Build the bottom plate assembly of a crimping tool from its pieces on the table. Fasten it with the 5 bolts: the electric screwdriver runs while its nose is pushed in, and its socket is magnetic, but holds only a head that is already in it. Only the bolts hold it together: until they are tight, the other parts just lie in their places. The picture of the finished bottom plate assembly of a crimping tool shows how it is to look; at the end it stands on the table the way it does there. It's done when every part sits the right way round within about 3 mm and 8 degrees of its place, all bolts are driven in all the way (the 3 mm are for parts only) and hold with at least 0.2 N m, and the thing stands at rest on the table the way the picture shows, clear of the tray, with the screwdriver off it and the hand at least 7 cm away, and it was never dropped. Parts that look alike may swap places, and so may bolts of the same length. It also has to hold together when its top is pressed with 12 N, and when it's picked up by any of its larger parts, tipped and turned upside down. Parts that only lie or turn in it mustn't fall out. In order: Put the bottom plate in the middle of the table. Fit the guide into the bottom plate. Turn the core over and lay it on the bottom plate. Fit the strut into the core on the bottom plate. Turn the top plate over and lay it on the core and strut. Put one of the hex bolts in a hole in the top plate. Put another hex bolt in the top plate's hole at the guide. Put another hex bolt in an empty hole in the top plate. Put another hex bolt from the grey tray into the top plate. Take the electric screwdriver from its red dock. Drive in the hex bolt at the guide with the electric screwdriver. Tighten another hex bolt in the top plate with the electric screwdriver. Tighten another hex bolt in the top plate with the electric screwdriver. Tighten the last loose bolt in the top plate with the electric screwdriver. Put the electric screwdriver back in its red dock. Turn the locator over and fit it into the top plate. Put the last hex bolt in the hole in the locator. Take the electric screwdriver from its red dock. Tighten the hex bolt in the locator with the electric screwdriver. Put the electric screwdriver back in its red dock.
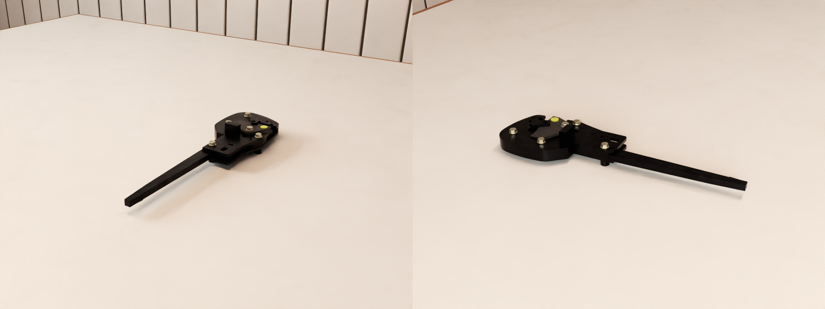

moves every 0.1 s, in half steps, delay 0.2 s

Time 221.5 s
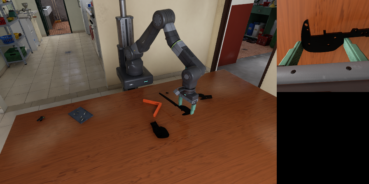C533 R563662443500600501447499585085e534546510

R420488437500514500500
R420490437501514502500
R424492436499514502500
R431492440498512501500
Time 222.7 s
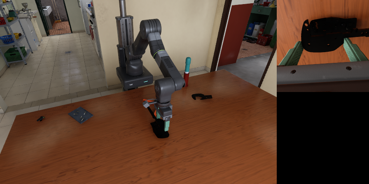C533 R526659412500600501468499595085e515555492

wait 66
R501502502
R505512505
R512526505501500502500
R516540506
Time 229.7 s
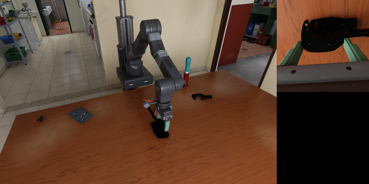C533 R526660412500600501468499595085e515555492

R514540506
R508528506
R501514504
hold
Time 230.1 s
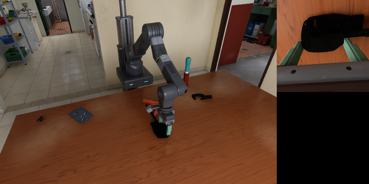C533 R529669413499600501468499595085e518559490

hold
hold
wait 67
R501496502501502502500
R499500502
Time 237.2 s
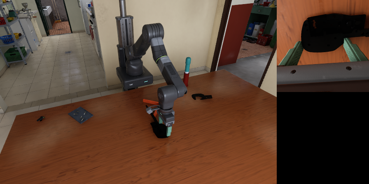C533 R529670413499600501468499595085e519560490

R499504502
R499504502
R499504502
hold
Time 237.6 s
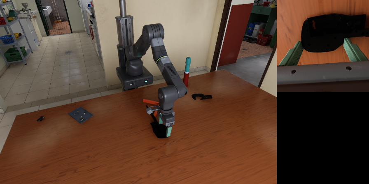C533 R529671414499600501468499595085e519561490

R500500500
hold
R499498502
hold
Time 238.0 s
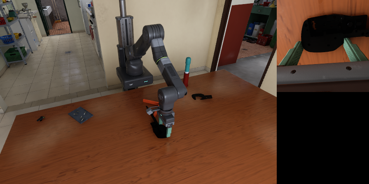C533 R529672413498600501468499595085e519561489

R497498503
R496498501
R498498501
hold
hold
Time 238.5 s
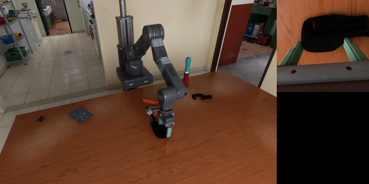C533 R529672413499600501468499595085e519561489

R499500502
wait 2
R497500503
hold
R496500501
R500500500
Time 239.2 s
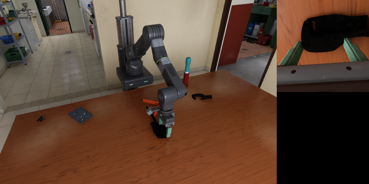C533 R529672413499600501468499595085e519561489

hold
R501498502
hold
R499496502
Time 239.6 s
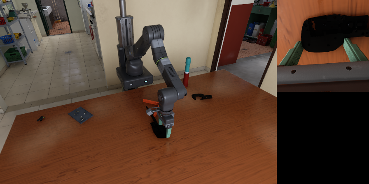C533 R529673413499600501469498595085e519562489

hold
R498498501
hold
R499500502
R499500502
R499502502
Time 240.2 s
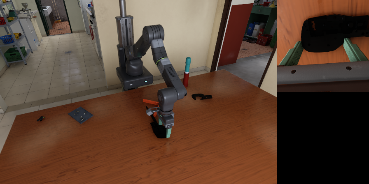C533 R529673413499600501468498595085e519562489

R499504502
R499504502
R501502502
hold
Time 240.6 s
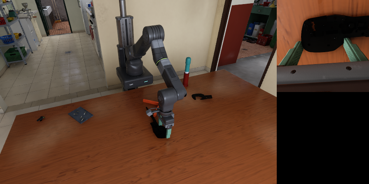C533 R529674413499600501468499595085e519562489

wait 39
R499502502
hold
hold
hold
hold
hold
hold
hold
hold
hold
hold
hold
hold
hold
hold
hold
hold
hold
hold
hold
hold
hold
hold
hold
hold
hold
hold
hold
hold
R499502502501500502514
R499504502
hold
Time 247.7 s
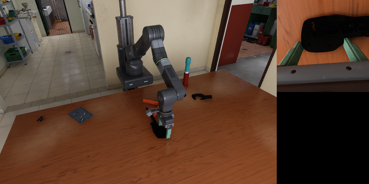C533 R529674413499600500468499595085e519562489

hold
hold
hold
hold
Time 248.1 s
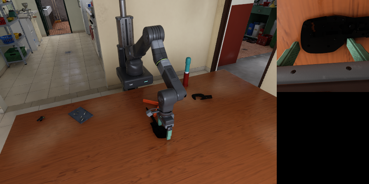C533 R529675413498600501468499595099e519563488

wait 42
R501492502
R500480500
R502472516500496500496
R506466544500490500500
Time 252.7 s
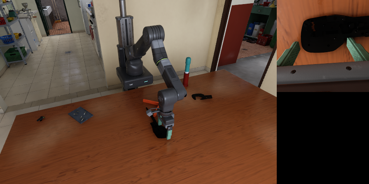C533 R529674414498600501468499595099e519563489

R511466570500486500489
R514472587500482500500
R515484598500480500485
R516492601500478500500
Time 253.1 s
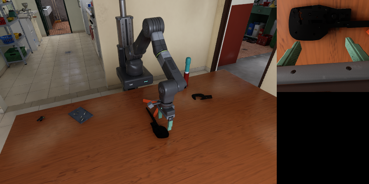C533 R531667424498600500461499592087e519553495

R517498603502478499489
R517498605502478499500
R519496603500478500490
R517496603500478500500
